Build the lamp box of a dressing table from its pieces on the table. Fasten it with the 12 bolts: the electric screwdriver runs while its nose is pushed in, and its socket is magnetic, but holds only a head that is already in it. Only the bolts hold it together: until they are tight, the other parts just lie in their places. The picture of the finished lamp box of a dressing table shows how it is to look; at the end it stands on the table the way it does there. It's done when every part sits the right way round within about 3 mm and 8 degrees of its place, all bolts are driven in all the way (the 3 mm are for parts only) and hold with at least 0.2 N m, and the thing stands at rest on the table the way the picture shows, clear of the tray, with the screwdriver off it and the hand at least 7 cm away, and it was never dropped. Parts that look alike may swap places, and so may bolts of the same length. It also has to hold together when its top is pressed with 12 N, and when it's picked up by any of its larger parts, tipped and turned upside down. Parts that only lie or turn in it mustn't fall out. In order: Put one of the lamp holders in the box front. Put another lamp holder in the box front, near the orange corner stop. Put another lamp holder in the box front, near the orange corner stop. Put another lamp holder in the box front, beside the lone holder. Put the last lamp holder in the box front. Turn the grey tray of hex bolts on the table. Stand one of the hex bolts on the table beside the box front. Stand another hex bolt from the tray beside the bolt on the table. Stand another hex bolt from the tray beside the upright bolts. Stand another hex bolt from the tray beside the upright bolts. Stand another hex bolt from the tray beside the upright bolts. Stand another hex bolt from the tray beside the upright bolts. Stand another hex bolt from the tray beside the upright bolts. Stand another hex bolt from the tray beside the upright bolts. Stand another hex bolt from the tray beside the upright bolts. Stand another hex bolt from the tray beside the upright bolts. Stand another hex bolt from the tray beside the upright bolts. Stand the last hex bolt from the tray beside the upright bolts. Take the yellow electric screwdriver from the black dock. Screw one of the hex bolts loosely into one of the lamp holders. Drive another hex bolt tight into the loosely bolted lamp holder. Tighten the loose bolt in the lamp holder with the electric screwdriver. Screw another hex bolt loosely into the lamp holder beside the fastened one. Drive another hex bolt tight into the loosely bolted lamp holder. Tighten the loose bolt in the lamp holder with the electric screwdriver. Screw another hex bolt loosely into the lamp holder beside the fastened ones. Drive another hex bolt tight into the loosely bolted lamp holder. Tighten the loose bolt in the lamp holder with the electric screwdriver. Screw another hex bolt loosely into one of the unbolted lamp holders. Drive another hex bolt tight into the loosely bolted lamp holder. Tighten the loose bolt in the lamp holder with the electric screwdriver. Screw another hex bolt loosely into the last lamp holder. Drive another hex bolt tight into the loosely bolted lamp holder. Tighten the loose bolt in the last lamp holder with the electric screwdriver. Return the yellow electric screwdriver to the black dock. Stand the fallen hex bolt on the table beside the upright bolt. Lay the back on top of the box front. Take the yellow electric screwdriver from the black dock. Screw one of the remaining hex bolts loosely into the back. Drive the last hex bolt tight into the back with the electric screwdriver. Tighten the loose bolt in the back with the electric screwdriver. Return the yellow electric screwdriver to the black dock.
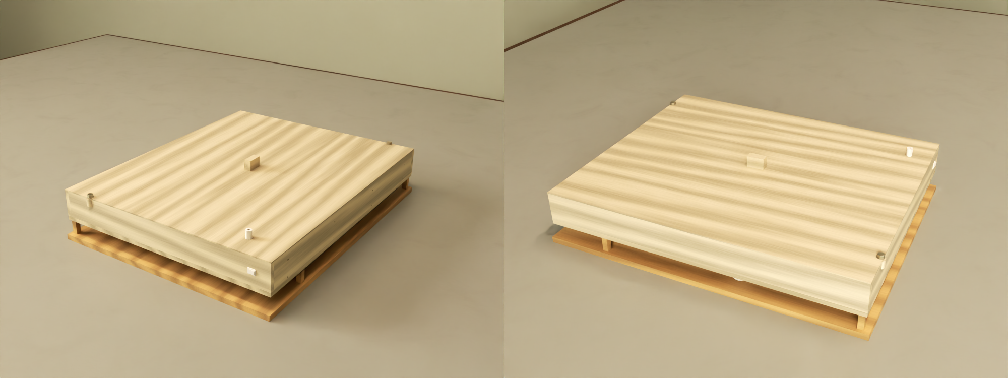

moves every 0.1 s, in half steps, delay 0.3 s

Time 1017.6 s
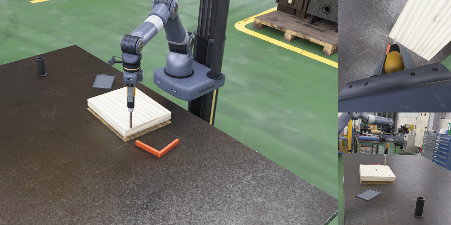C533 R474717609499600500504500600036e504647688

hold
hold
hold
hold
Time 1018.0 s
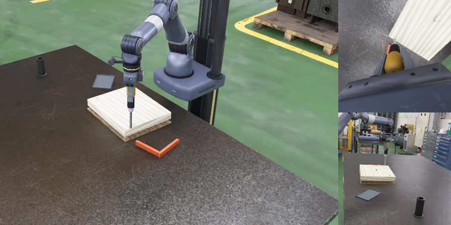C533 R474717609499600500504500600036e504647688

hold
hold
hold
hold
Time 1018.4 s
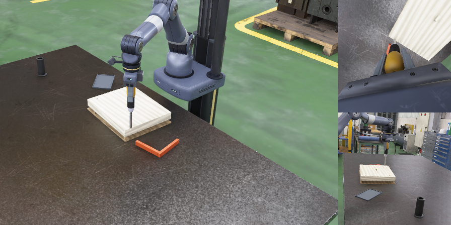C533 R474717609499600500504500600036e504647688

hold
R500504502
R500508502
R499510504
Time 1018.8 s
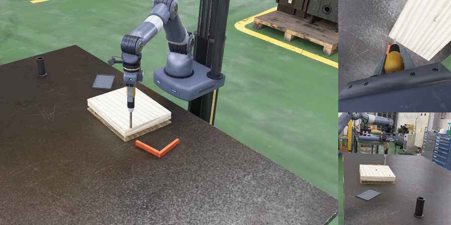C533 R474717609499600500504500600036e504647688

hold
hold
hold
R500506502
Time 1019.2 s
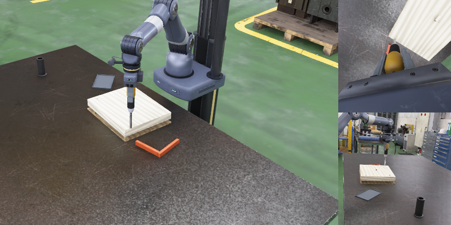C533 R474717609499600500504500600036e504647688

hold
hold
hold
hold
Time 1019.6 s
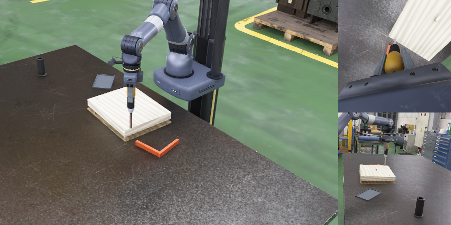C533 R474717609499600500504500600036e504647688

hold
hold
hold
hold
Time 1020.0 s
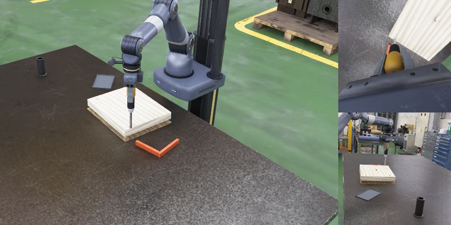C533 R474717609499600500504500600036e504647688

hold
hold
hold
R499506504500500500500
